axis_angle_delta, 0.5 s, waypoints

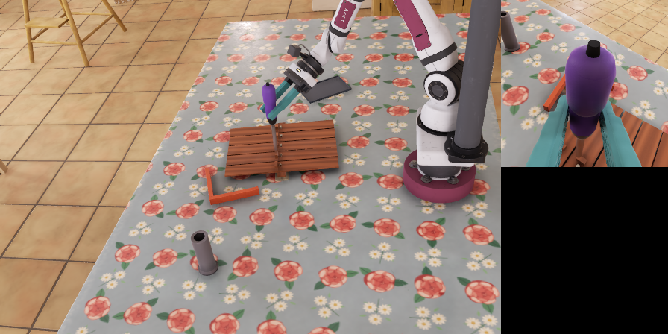R 427 -41 179, 65 55 -52, 64 -77 0, 30. Camera 111 1071 959, 26 -73 -64, -97 -22 -14

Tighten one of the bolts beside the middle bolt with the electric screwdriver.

position: 0.0 -0.1 -1.0; rotation: -0.82 0.50 -0.29 0.3; gripper: 2.0
